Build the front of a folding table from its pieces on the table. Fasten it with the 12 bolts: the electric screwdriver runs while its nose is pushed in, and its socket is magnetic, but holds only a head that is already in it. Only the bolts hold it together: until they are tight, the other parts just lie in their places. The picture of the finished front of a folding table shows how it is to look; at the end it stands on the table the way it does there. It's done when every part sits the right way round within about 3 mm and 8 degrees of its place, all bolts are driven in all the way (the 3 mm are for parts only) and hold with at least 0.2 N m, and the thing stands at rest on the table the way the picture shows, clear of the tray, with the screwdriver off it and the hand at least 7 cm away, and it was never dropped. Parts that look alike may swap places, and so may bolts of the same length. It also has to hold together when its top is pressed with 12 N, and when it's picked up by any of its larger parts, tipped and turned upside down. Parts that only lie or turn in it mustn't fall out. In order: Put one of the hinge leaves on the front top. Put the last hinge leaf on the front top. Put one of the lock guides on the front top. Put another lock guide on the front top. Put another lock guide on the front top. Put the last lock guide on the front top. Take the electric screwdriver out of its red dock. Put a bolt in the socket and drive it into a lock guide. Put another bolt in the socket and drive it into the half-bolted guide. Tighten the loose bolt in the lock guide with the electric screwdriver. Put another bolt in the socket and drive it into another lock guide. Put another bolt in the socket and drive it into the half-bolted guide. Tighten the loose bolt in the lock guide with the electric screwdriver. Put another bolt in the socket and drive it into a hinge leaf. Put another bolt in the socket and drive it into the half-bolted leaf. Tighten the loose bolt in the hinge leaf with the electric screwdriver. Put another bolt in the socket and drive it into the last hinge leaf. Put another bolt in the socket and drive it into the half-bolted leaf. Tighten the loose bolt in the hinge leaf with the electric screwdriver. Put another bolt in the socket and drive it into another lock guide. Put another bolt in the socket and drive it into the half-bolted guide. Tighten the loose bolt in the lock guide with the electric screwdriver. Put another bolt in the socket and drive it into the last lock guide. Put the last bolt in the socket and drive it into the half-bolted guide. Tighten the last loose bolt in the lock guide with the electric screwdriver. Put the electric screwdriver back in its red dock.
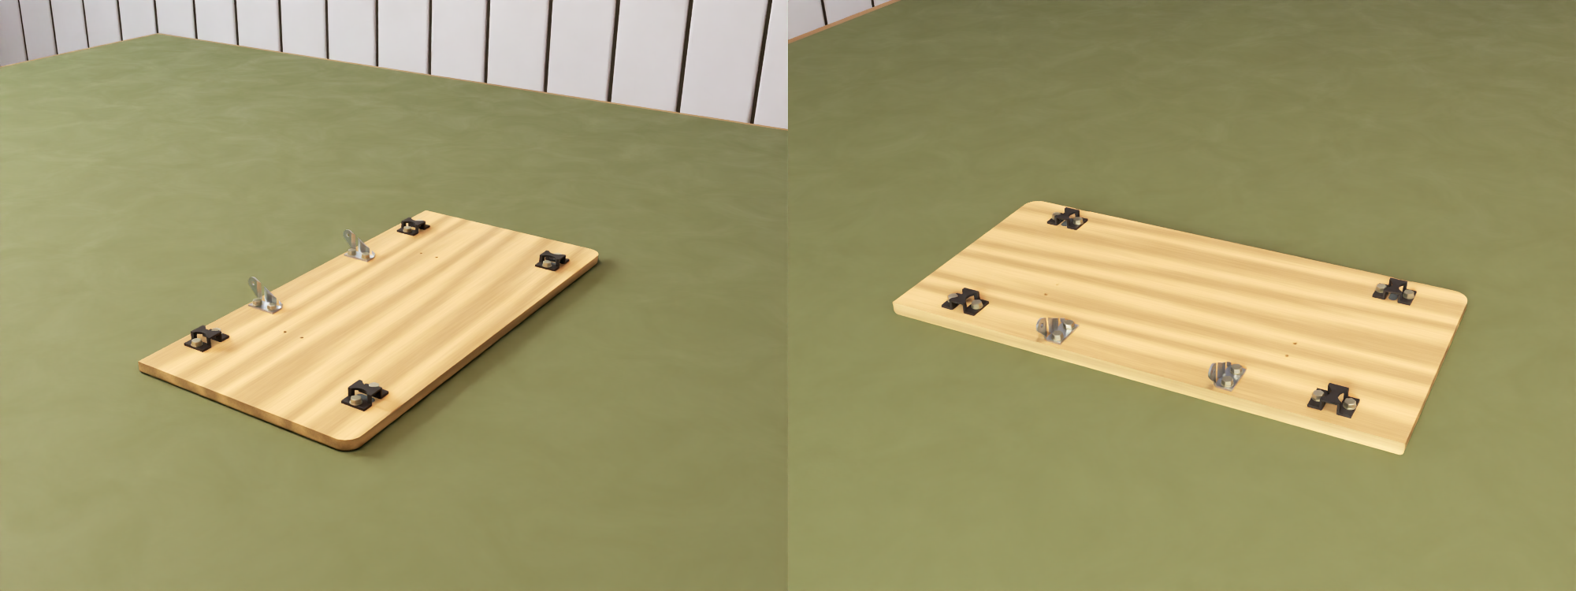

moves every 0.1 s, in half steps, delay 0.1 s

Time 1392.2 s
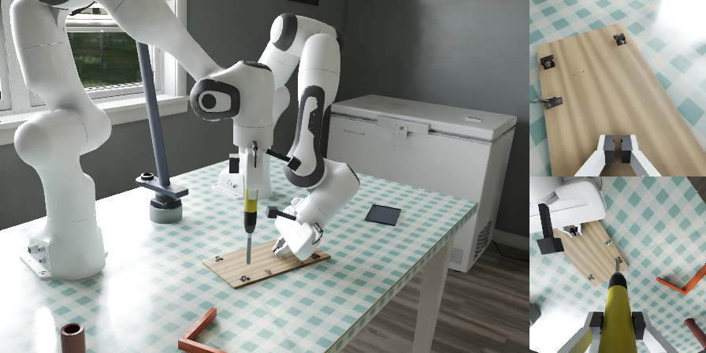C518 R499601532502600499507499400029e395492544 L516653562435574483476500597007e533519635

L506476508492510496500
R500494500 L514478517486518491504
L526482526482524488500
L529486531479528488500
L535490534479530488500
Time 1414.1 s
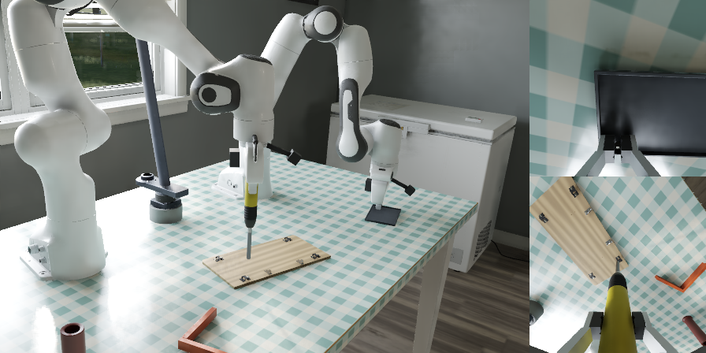C518 R499599532502600499507499400029e393492545 L606656662500600500467500406006e550510683

L502486499
L505486496500502500500
L515490489499506498500
L519498486500506500500
L516506488500504500500
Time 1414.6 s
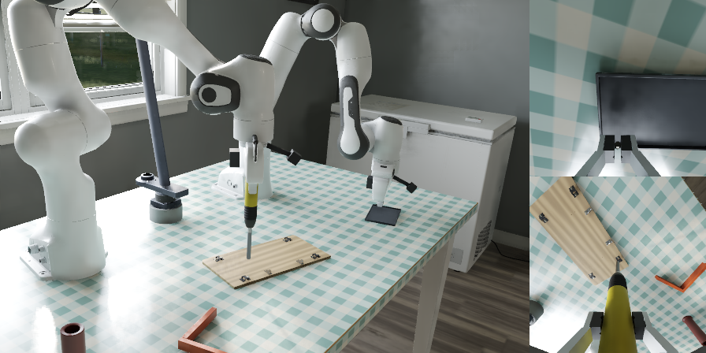C518 R499599532502600499507499400029e393492545 L607653661501600500465500406006e548509683

L510508493500504500500
L503508498
L500506500
hold
hold
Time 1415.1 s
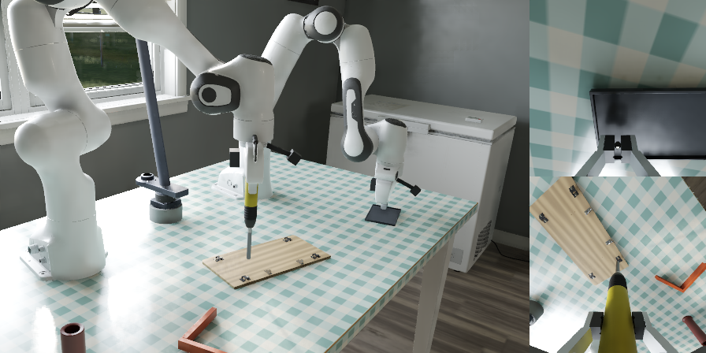C518 R499599532502600499507499400029e393492545 L609655659500600500463500407006e551511683

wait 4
L500502500
L500506500
L500506500
L500504500
hold
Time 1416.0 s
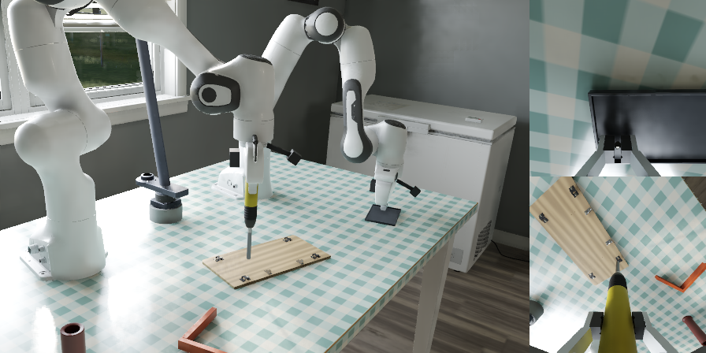C518 R499599532502600499507499400029e393492545 L609656659500600500463500407006e551511683

hold
hold
hold
L500500500500500500506
hold
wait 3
